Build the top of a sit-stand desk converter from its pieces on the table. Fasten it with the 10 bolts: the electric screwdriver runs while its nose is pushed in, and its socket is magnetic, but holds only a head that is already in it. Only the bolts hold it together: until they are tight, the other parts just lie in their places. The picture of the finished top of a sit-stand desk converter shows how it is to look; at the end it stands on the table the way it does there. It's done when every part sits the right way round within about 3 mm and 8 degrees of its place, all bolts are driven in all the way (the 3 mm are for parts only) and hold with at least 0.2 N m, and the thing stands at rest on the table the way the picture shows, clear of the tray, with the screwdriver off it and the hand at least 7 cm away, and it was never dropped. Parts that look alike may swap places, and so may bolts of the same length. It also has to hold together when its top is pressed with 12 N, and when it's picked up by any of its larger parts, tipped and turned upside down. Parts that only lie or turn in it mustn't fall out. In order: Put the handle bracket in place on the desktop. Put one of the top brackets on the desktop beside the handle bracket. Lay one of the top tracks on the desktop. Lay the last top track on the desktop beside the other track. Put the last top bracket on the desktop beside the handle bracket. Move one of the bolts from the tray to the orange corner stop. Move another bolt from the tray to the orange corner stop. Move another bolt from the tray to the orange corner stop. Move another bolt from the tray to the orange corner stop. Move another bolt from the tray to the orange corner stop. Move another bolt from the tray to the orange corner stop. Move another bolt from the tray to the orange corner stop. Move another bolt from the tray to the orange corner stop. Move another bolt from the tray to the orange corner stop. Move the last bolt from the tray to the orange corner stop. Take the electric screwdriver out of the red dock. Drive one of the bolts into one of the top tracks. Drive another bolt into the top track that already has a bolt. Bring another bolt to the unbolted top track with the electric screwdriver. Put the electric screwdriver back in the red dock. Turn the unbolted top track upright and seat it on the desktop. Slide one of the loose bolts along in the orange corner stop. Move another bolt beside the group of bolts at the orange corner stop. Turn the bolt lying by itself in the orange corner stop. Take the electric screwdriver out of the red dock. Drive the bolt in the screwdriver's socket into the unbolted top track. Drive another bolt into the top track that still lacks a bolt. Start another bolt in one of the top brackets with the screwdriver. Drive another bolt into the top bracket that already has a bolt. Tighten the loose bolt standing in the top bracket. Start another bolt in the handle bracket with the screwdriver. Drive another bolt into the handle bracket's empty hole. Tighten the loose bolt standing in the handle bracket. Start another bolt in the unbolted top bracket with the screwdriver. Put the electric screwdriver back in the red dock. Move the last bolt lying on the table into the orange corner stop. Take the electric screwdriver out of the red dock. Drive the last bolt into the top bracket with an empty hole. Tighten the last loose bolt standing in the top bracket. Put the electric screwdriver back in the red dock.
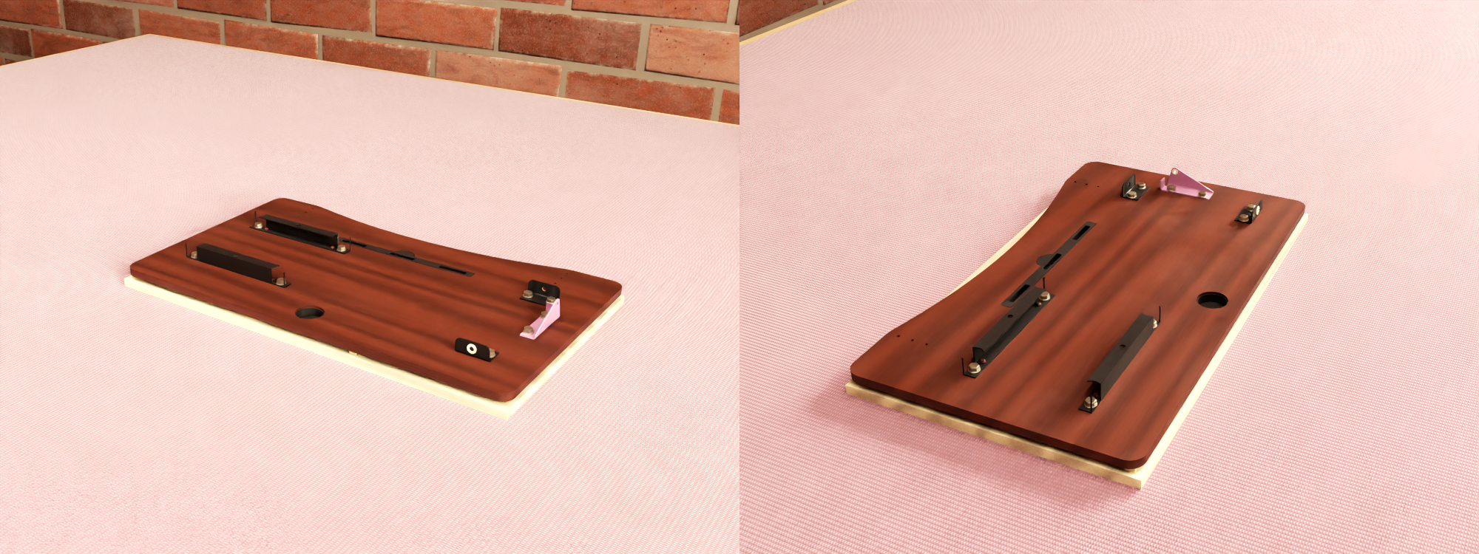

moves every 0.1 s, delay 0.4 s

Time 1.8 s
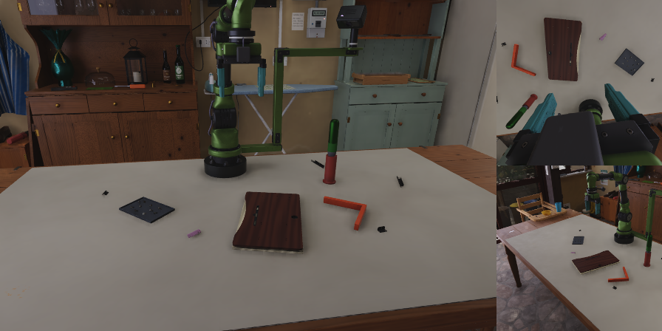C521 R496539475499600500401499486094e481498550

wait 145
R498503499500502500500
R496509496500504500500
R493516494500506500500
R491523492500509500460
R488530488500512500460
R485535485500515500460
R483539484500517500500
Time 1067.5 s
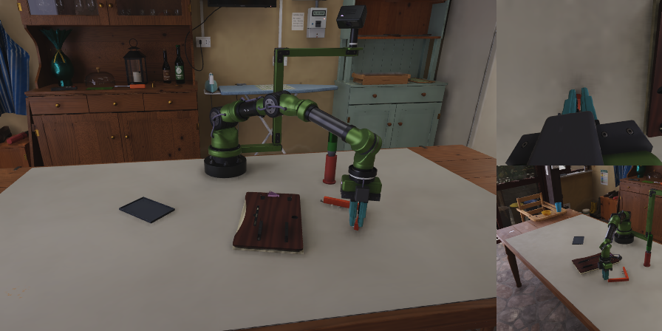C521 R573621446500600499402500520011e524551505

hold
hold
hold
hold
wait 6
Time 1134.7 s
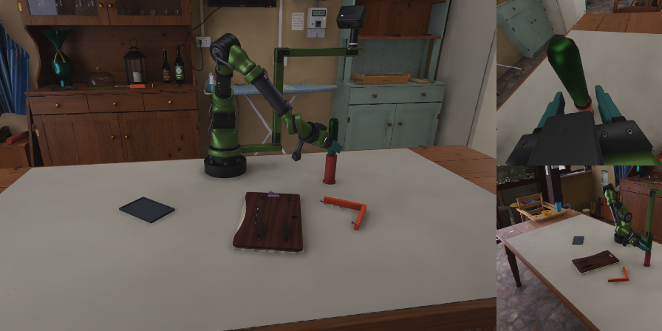C521 R576595534568550553561500421060e484512518

hold
R500500500500500500460
R500500499500500500464
R499500500
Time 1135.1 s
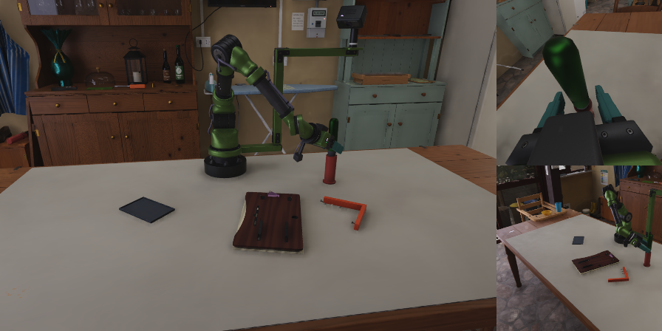C521 R577596534568550553561500421060e484512517

hold
hold
hold
hold
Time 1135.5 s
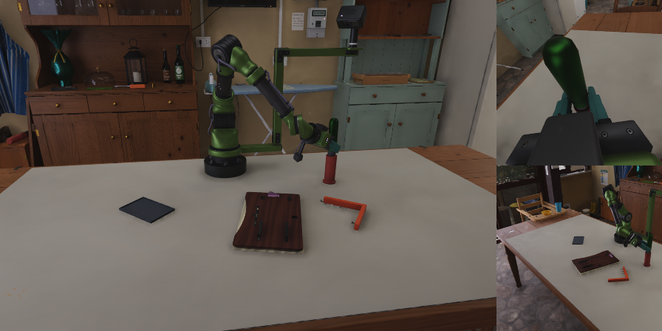C521 R577596534568550553561500421034e484512517

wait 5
Re487510486
hold
hold
hold
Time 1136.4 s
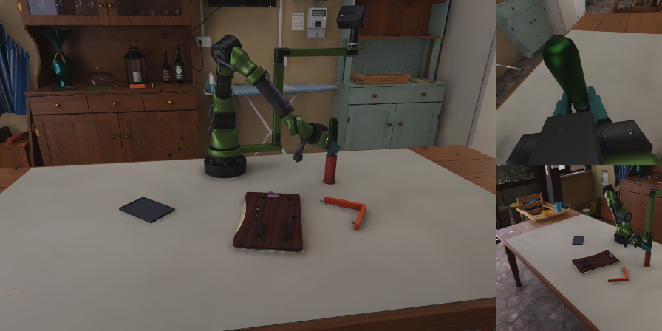C521 R577596534569550553561499421034e484512517

R500497500
R500491500
R500484500
R500477499
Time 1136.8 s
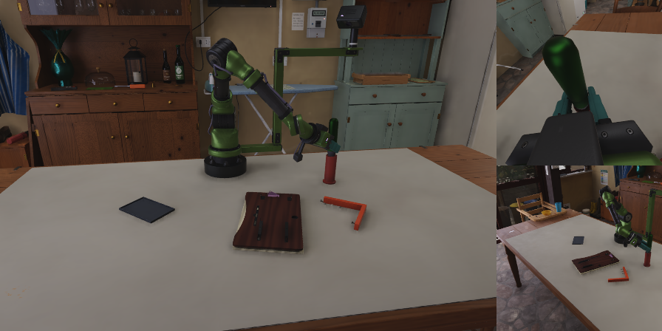C521 R577596534569550553561499421034e481515514

R500469499
R501462500
R501460501
R500462500
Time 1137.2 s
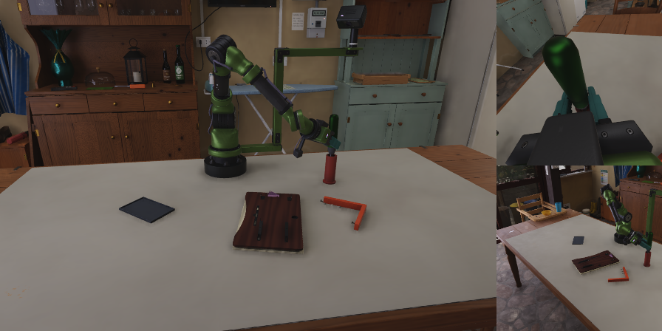C521 R577591534568551553561500421034e480513517

R500468500
R501476500
R501486500
R500494500
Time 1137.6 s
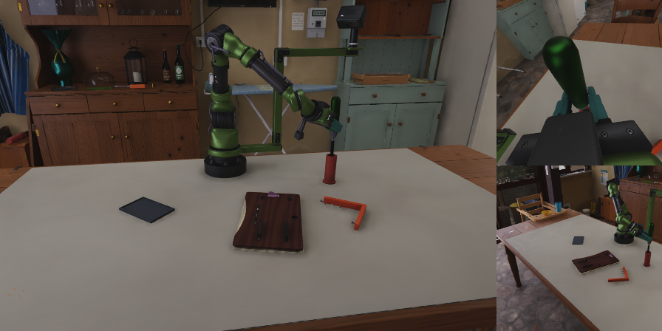C521 R577575534568551552561499421033e479505529

hold
R500499500
hold
Re493504490
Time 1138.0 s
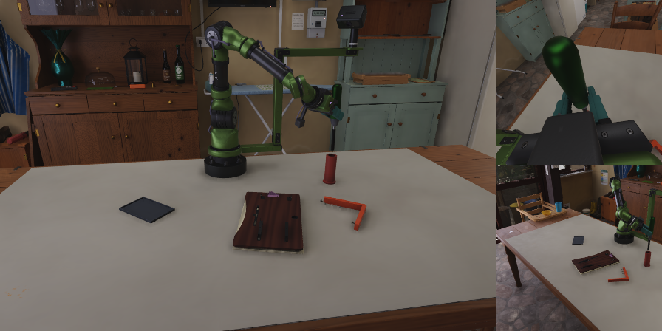C521 R577566534568551553561499421034e478501537

hold
hold
hold
hold
hold
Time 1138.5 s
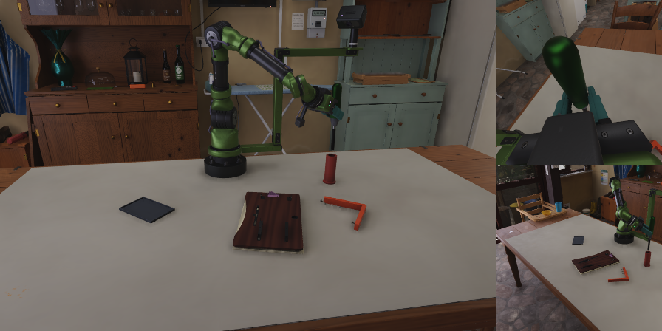C521 R577566534568550553561500421033e477502536

hold
hold
hold
hold
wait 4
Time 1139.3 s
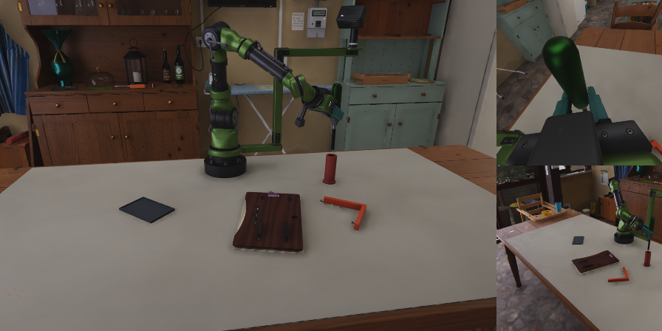C521 R577566534568550553561499421033e476502535

hold
hold
hold
hold
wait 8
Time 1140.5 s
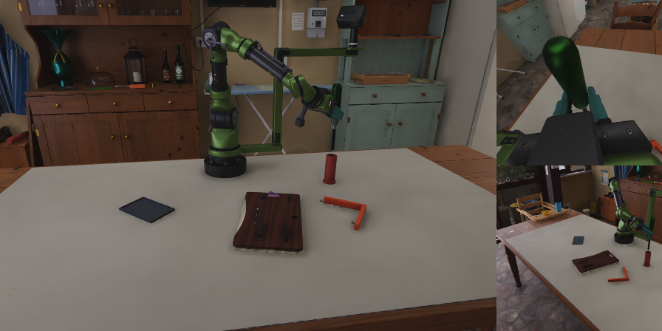C521 R577566534568550553561499421033e476502535

hold
hold
hold
hold
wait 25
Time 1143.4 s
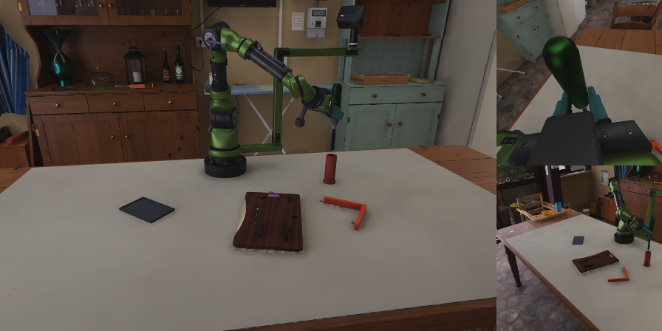C521 R577566534568550553561499421033e476502535

hold
hold
hold
hold
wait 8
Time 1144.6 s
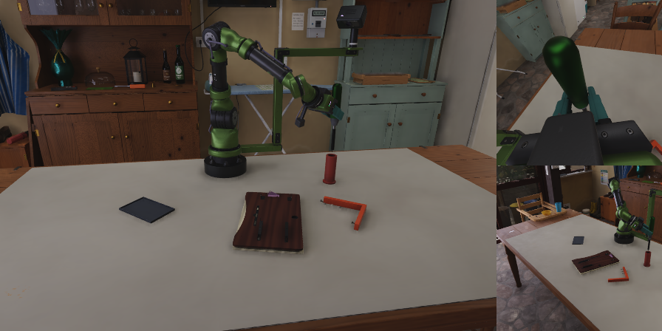C521 R577566534568550553561499421033e476502535

hold
hold
hold
hold
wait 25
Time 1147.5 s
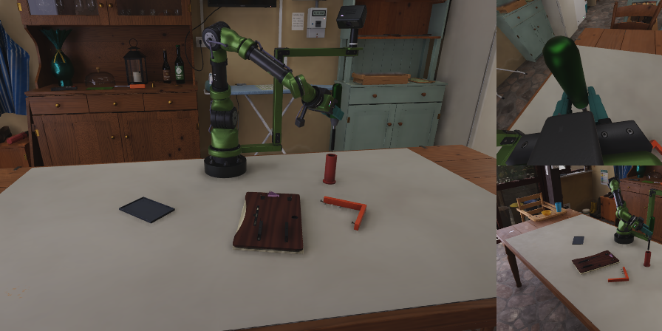C521 R577566534568550553561499421033e476502535

hold
hold
hold
hold
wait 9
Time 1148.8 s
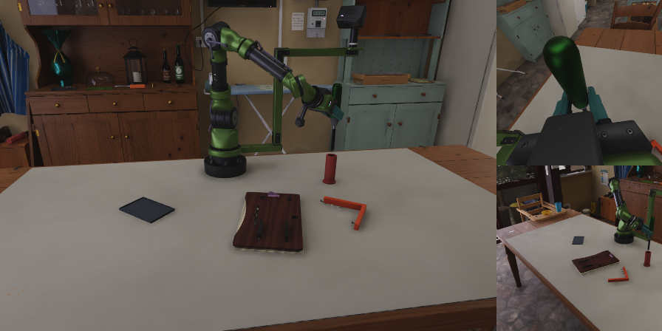C521 R577566534568550553561499421033e476502535

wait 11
R498500496
R495501491
R491502483
R486502476
R481503468
R477504462500501500500
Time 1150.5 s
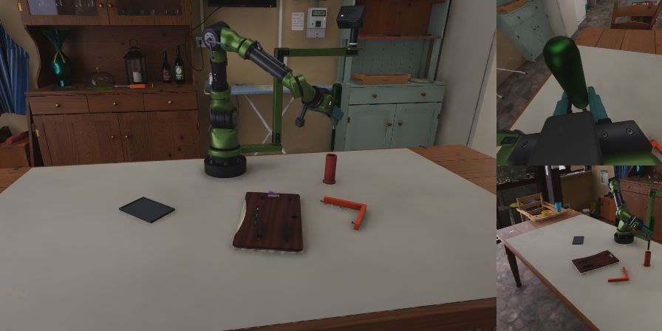C521 R577566534568550553561499421033e476502535

R475505458
R474506457
R474506457501500501500
R475504457
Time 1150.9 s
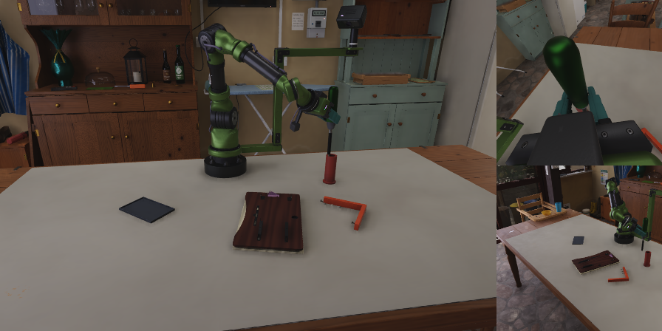C521 R571568523568550553561499421033e473504531

R476505456
R475507456
R474509457500501500500
R475510457
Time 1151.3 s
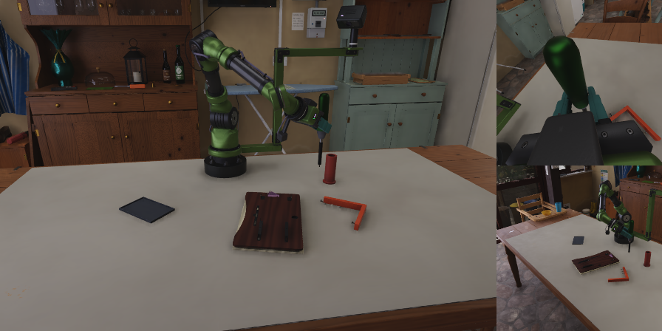C521 R559570505569550552561500420033e467510522

R476510458
R476510459
R476511459501501500500
R476513459
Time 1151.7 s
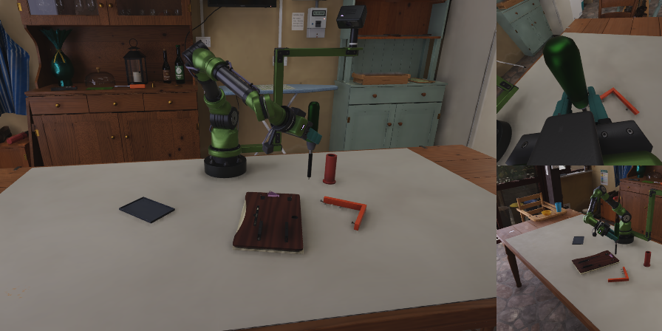C521 R547573486568551552560501420033e462518513

R480515465
R485517473
R491516482
R495514490
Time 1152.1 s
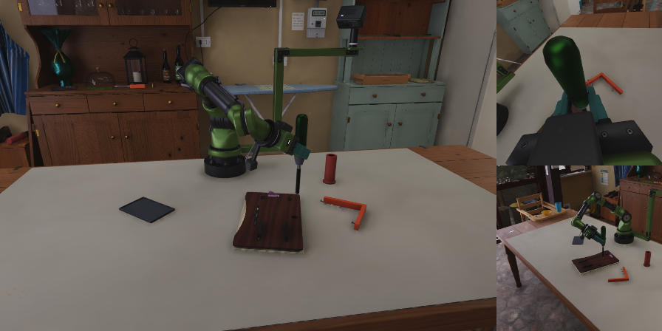C521 R536579467569551552560502420033e460529503

R498509496
hold
hold
R500499500
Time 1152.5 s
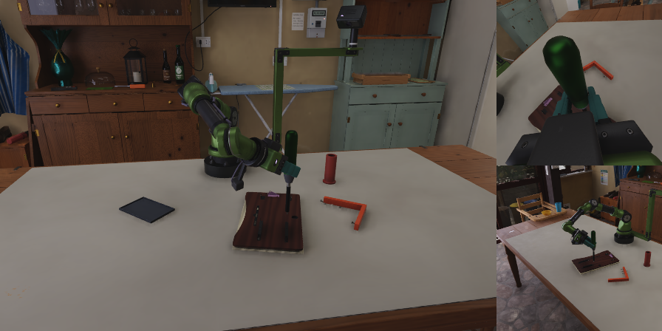C521 R529586455569551552559502420033e461541496

hold
hold
hold
hold
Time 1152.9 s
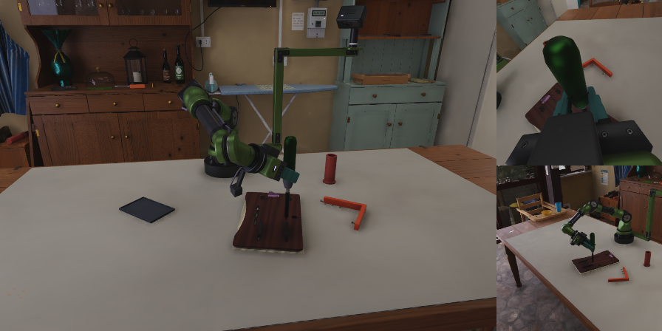C521 R528588454569551552559502420033e461542495

hold
hold
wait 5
R498502502
R496505503
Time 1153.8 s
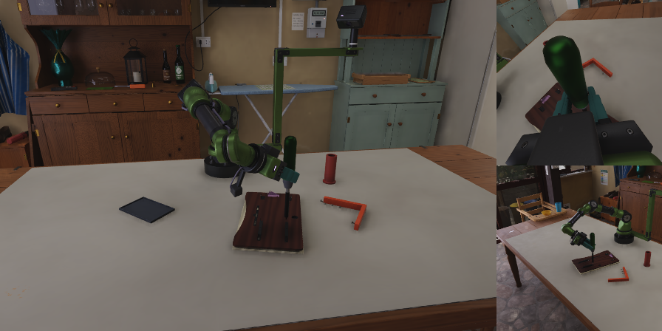C521 R528588454569551552559502420033e461542495

R496506502
R498506501
R499506501
R500504500
R500502500
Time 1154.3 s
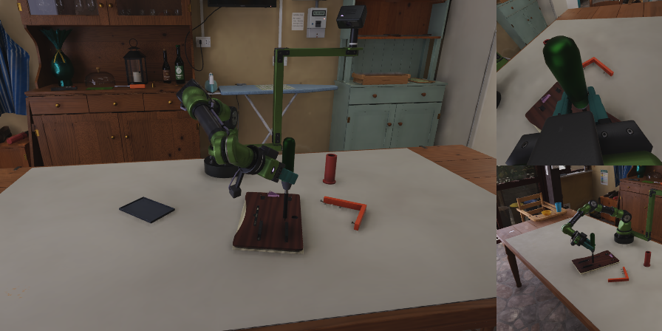C521 R527590455569551552559502420033e460542495

R500501500
hold
hold
hold
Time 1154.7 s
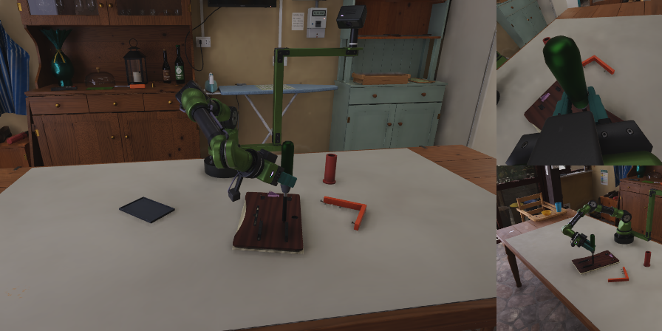C521 R527592455569550552559502420033e459543495

hold
hold
hold
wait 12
R500500500
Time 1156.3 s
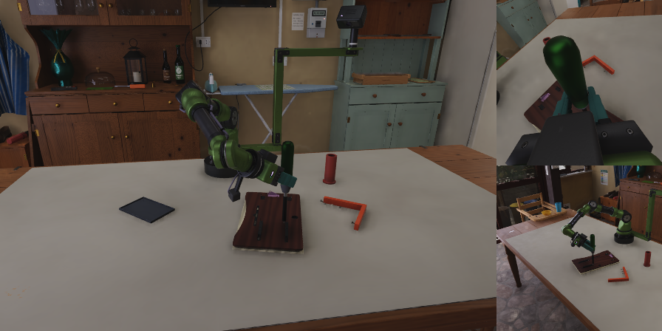C521 R527592455569550552559502420033e459543495

R500498500
R501496499
R502495498
R503497497
R504499496
R504500496
hold
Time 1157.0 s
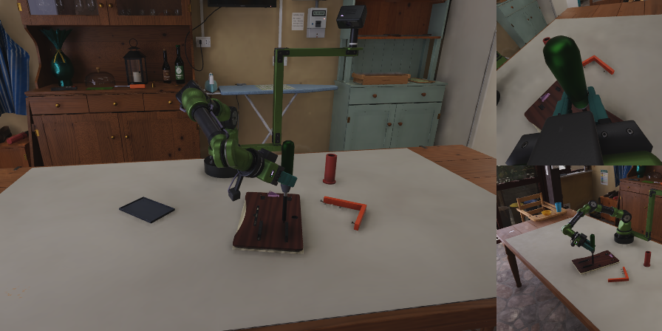C521 R527591455569551552559502420033e460543495

hold
hold
hold
hold
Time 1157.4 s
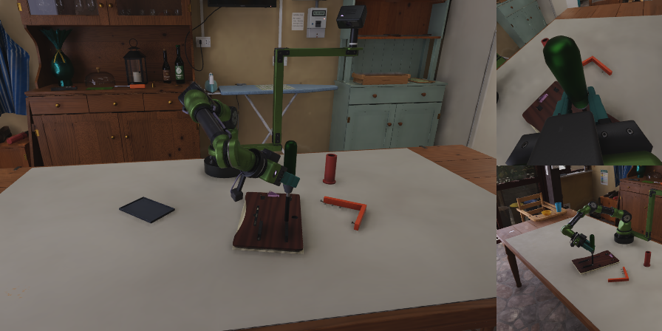C521 R529591453569551552559502420033e461544494

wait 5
R500500500
R500501500
R500502500
R500502500
R500502500
hold
hold
hold
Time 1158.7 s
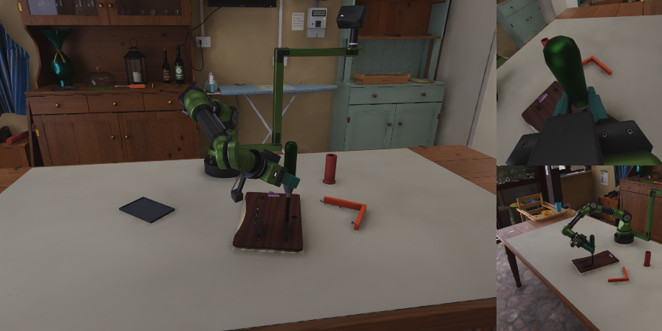C521 R529592453569551552559502420033e461545494

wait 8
R499502500
R499505500
R500506500
R500508500
hold
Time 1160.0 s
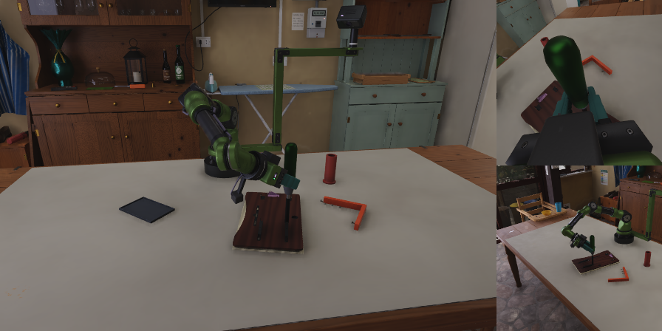C521 R529593453569551552559502420033e461545494

hold
hold
hold
hold
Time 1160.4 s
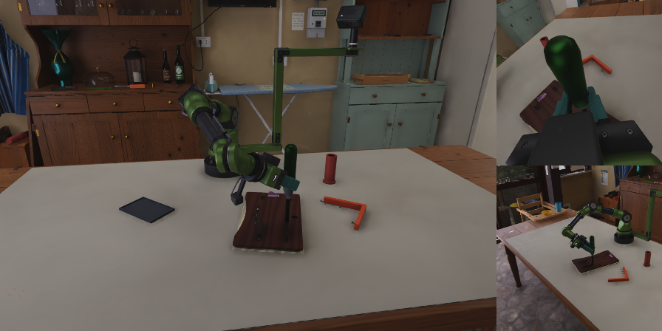C521 R529594453569550552559501420033e461546493

hold
hold
hold
hold
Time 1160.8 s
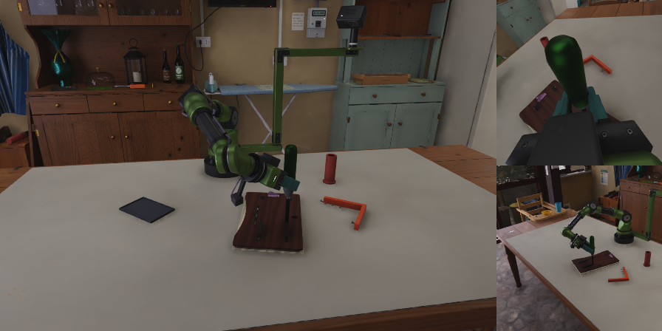C521 R529594453569550552559501420033e461546493

hold
hold
hold
hold
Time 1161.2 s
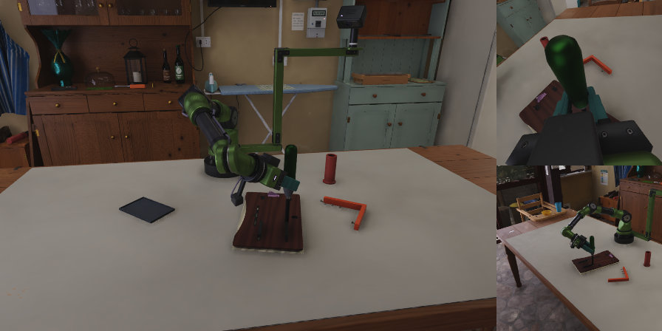C521 R529594453569550552559501420033e461546493

hold
hold
hold
hold
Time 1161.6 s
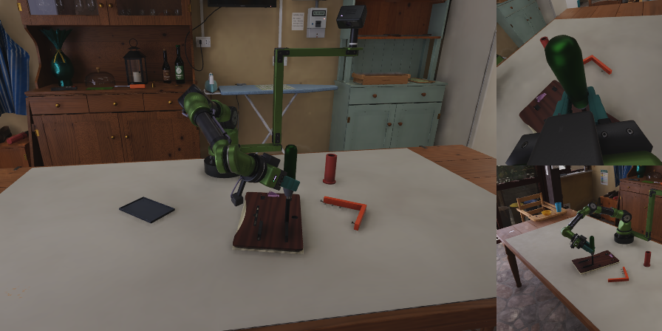C521 R529594453569550552559501419033e461546493

hold
hold
R500501501
R500496501
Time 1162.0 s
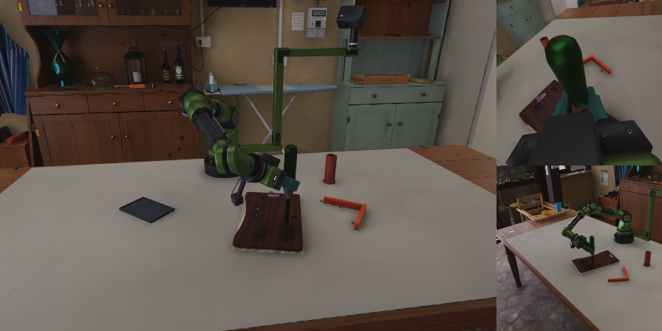C521 R529594453569550552559501419033e461546493

R499496501
hold
hold
hold
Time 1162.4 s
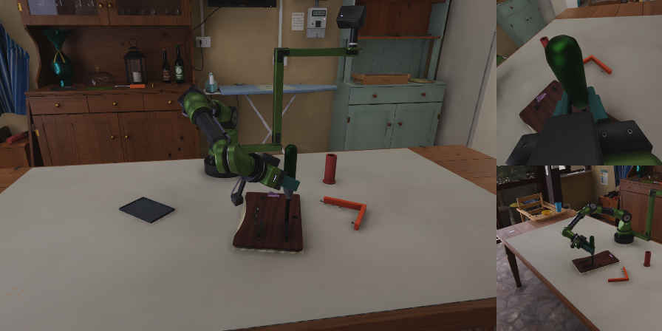C521 R529593453569550552559501420033e461546493

hold
hold
hold
hold
hold
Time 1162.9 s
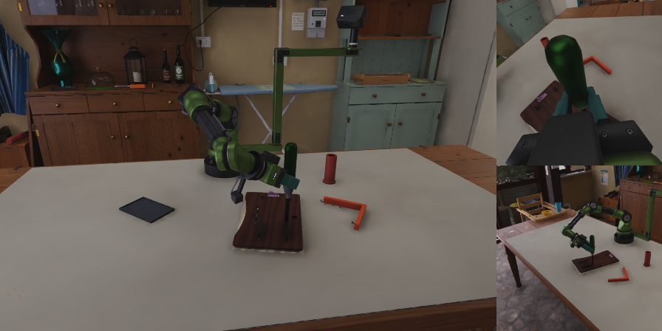C521 R529593453569551552559501420033e461545494

R499500501
R499503501
R500505500
R499507500
R499508501
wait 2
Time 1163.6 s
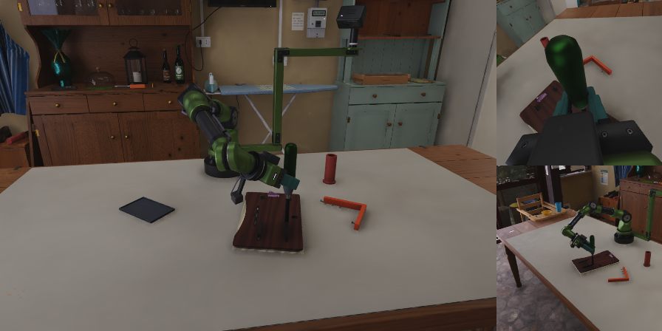C521 R529593453569550551559500419033e461545494

hold
hold
hold
hold
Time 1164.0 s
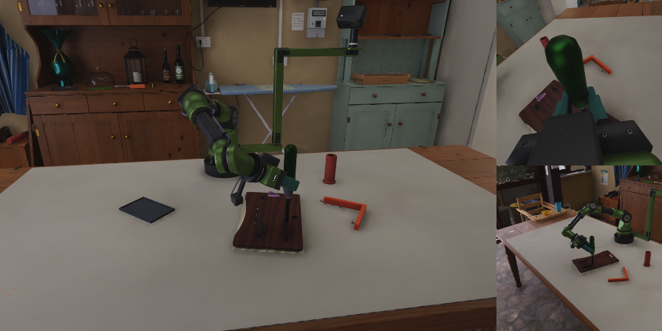C521 R529594453570550552559501419033e461546494

hold
hold
hold
hold
